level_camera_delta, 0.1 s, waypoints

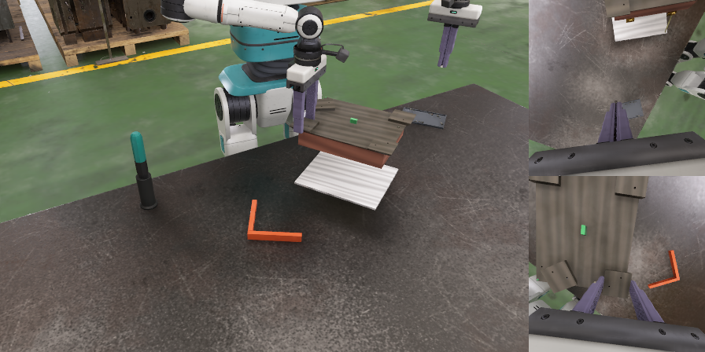R 103 604 1057, 0 100 0, -50 0 -87, 58. L 523 539 1295, 1 100 1, -87 1 49, 2. Base. Camera 802, 0 59 81, 100 0 0

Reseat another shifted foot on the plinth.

R500501501500500500490 L500500500500500500498 B500500500
